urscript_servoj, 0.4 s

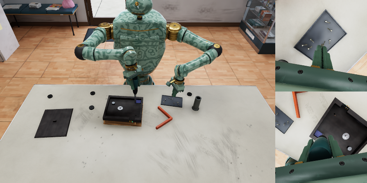R joints 103 24 -85 106 114 -100 70, 495 -23 197, 19 17 -97, 69 -72 0, 37. L joints 87 60 -91 120 -128 93 -36, 427 238 60, -1 -10 -100, -94 -34 5, 2. Torso joints 244. Base. Camera 1406 -3 991, -74 -1 -68, -1 100 0
servoj([1.8056, 0.4138, -1.4867, 1.8559, 1.9898, -1.7494, 1.2262]) # right
rq_move(168) # right
servoj([1.5158, 1.0387, -1.5849, 2.1021, -2.2334, 1.6172, -0.6366]) # left
rq_move(251) # left
set_torso([0.244])
set_base([0.000, 0.000, 0.0000])

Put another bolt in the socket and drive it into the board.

servoj([1.7996, 0.4111, -1.4930, 1.8504, 1.9914, -1.7509, 1.2231]) # right
rq_move(255) # right
servoj([1.4093, 0.9040, -1.4132, 1.9523, -1.8875, 1.3879, -0.8999]) # left
rq_move(255) # left
set_base([0.000, 0.000, -0.0001])
